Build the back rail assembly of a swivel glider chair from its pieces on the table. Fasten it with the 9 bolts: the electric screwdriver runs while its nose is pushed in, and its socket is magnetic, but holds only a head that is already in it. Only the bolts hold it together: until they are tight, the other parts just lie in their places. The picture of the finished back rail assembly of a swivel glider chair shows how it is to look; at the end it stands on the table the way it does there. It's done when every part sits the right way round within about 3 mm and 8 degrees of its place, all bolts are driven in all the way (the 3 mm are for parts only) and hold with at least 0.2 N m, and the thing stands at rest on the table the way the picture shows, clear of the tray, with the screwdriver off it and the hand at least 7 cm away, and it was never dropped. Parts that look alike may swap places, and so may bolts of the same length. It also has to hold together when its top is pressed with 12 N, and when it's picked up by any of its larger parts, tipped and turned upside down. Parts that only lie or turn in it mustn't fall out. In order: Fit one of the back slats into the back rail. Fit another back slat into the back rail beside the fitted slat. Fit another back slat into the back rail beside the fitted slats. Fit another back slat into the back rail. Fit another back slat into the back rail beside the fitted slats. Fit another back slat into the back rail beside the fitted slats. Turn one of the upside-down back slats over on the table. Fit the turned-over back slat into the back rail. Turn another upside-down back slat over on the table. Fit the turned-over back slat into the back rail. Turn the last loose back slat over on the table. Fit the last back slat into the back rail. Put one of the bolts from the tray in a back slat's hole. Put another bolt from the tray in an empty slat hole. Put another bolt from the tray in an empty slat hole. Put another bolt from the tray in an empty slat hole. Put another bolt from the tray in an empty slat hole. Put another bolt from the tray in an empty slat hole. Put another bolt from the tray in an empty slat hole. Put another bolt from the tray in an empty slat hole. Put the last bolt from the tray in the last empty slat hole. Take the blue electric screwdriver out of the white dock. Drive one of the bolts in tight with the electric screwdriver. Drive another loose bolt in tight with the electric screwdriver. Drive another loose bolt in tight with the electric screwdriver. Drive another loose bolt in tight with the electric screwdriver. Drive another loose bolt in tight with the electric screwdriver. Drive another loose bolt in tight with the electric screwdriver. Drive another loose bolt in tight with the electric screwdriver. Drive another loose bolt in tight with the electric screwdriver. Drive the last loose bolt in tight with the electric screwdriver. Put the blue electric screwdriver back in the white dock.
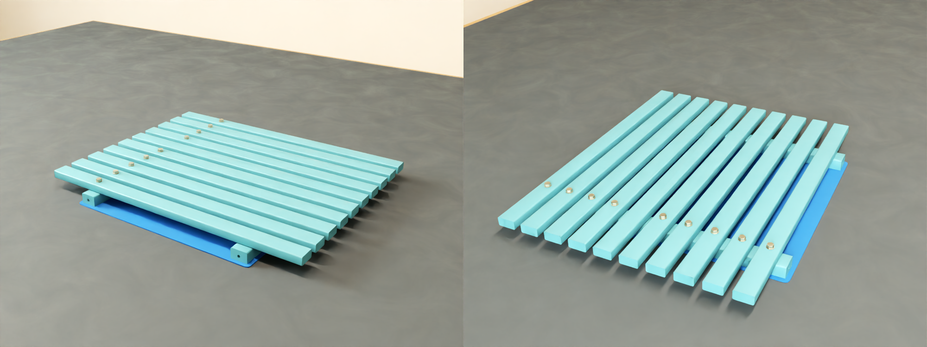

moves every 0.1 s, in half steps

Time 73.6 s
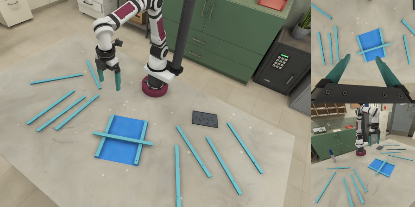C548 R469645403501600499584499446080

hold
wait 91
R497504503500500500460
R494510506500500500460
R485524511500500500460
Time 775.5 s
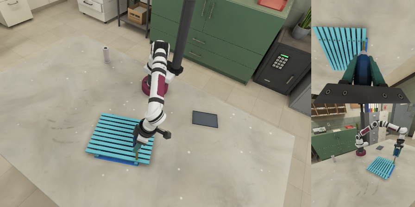C548 R498686353476597505478499402034

hold
hold
hold
hold
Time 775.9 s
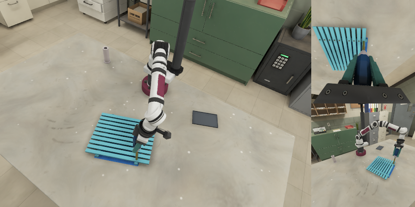C548 R498686353476597505478499402034

hold
hold
hold
hold
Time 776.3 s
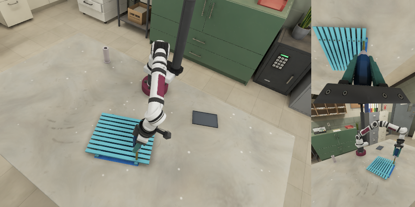C548 R498686353476597505478499402034

hold
hold
hold
hold
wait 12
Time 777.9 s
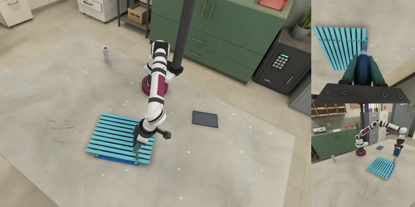C548 R498686353476597505478499402034

R500506500
hold
R500508500
hold
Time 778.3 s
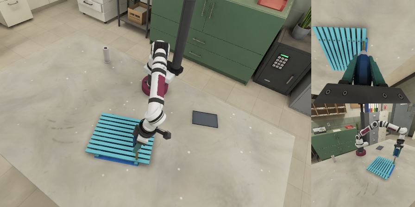C548 R498686353476597505478499402034

hold
hold
hold
hold
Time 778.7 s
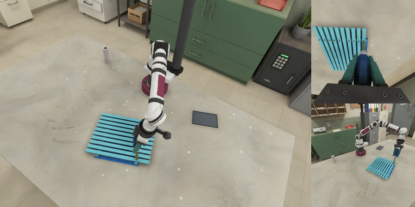C548 R498686353476597505478499402034

hold
R500506500
hold
hold
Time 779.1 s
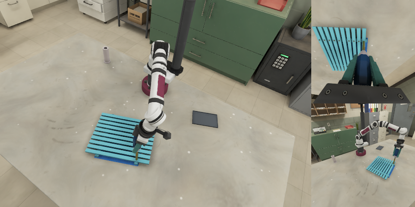C548 R498686353476597505478499402034

R500506500
hold
R500508500
hold
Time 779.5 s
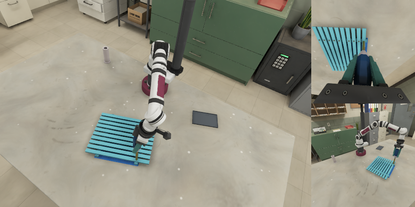C548 R498686353476597505478499402034

R498506501
hold
hold
hold
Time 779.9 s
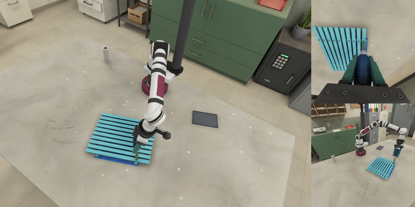C548 R498686353476597504478499402034

hold
R499508503
hold
R500506500
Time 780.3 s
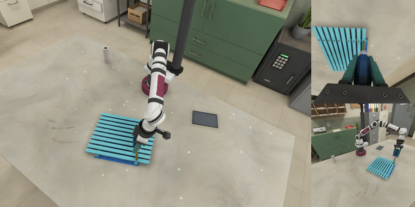C548 R498687353476597504478499402034

R500506500
R500508500
hold
hold
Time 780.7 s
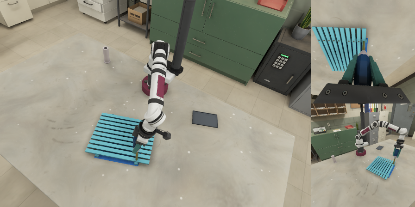C548 R498687353476597504478499402034

hold
hold
hold
hold
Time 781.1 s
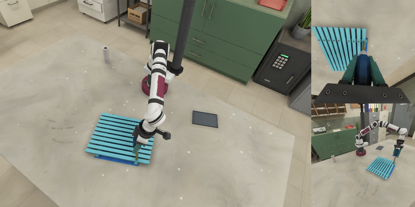C548 R498687353476597504478499402034

hold
hold
hold
R500508500
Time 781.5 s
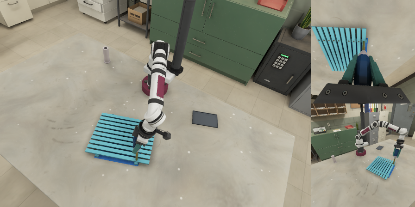C548 R498687353476597504479499402034

hold
hold
hold
hold
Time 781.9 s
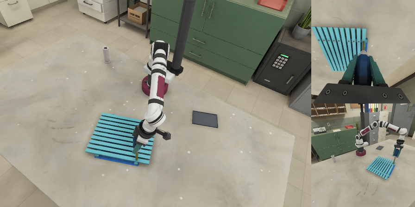C548 R498687353476597505478499402034

hold
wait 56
R500502500
R500496500
R500486500
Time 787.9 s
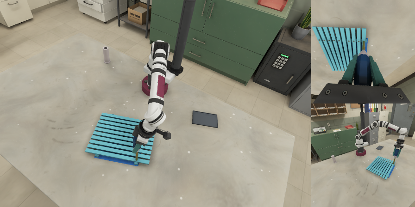C548 R498686353476597505478499402034

R501470502
R495454506500502500500
R483456514500506500500
R467466527500510500500
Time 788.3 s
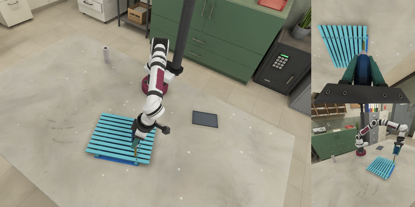C548 R495678355476597505475499403034

R447476544500518500500
R435484560502524499500
R431488574503526501500
R430490583503528501500
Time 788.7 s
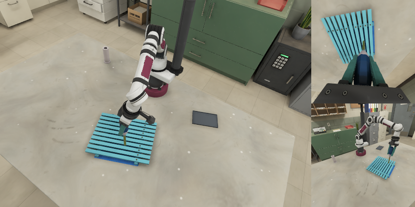C548 R481675369477597509459498409034

R430492585503532501500
R435494586503534501500
R437494587503532501500
R438494591502534499500
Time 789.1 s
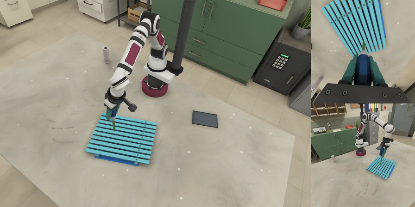C548 R467674387481597514438499421034

R440492590502534499500
R445490591503536501500
R448490594503536501500
R453488597503538501500
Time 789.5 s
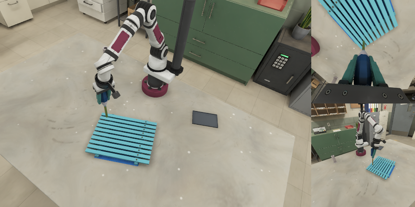C548 R455673408486597518420499440034

R457488597503540501500
R459488597503540501500
R462488598503540501500
R465486597503542501500
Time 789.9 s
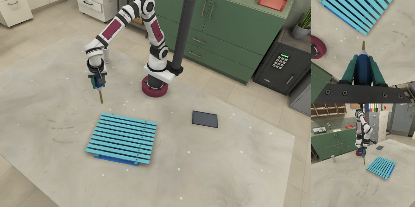C548 R446670429491597522406499467034

R468484598502544499500
R469486602502544499500
R472488603503546501500
R474490605503546501500
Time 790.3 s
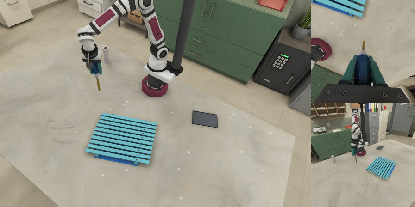C548 R440668452500597523400499500034

R476488604503546501500
R478488603504546501500
R480488603504546499500
R484490603502548499500
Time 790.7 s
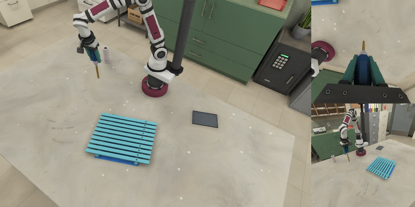C548 R435666474508597522406500534034

R487488605503548501500
R489486606504546501500
R489484606504544499500
R489486606502542499500
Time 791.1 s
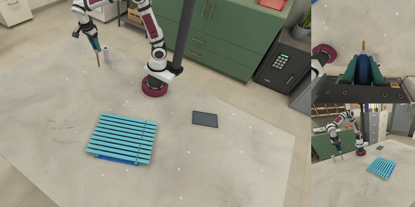C548 R433663497515597518423501564034

R492490607503542501500
R496490606503542501500
R500492605502540499500
R503494604504538499500
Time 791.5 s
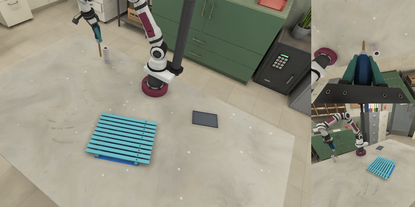C548 R433661520520597512446501584034

R507492603504538501500
R510492598503536501500
R512494584502530499500
R510502566502522499500
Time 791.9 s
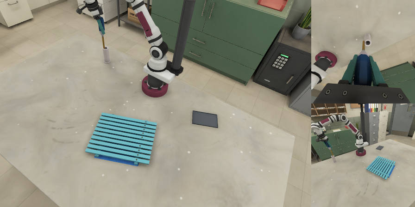C548 R436660540523597507468500595034

R507516542502514499500
R503532524
R500550508
R500564500
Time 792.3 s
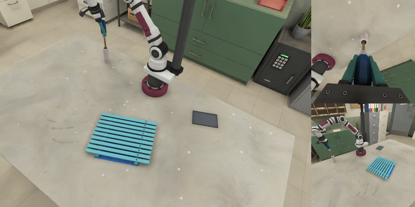C548 R436669544523597507472500596034

R500572500
R500570500
R499562498
R499550498
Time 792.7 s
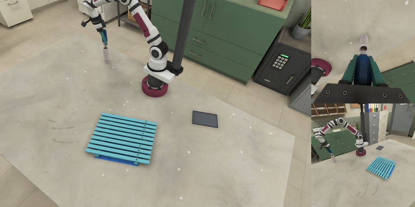C548 R436684544523597507472500596034

R500532500
R500516500
R500506500
hold
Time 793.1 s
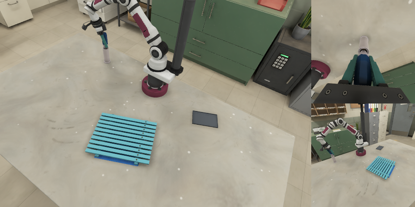C548 R436688544523597507472500596034

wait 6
R500500500
R500504500
R500506500
R500506500
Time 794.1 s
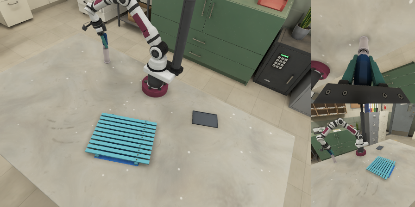C548 R436689544523597507472500596034

R500508500
R500508500
R501508502
R500498500
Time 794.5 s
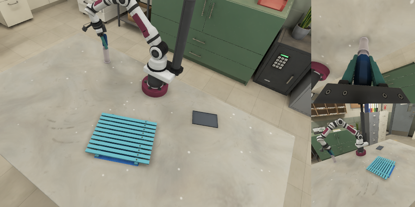C548 R436690544523597507472500596034

hold
hold
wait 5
R501500502500502500524
hold
